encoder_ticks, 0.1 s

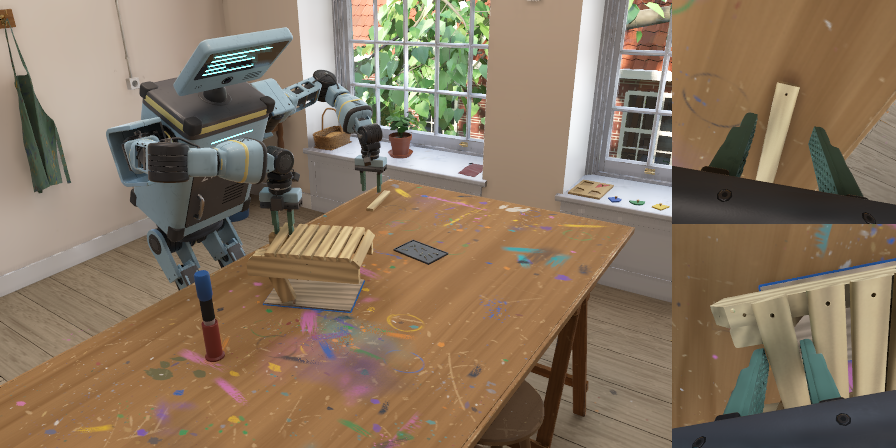R joints 127 27 -106 112 -84 77 -34, 432 -84 176, 0 0 -100, 89 45 0, 31. L joints 68 102 -69 119 -95 63 -55, 305 516 83, 0 0 -100, -97 -25 0, 50. Torso joints 421. Base. Camera 1550 -1178 868, -59 70 -40, 78 62 -6
3494,2356,847,3321,1096,2919,1660,31,2823,3206,1259,3405,968,2769,1423,50,421,0,0,2048

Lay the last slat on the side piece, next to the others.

3498,2369,847,3350,1066,2901,1688,42,2823,3207,1259,3406,968,2769,1423,50,421,0,0,2048
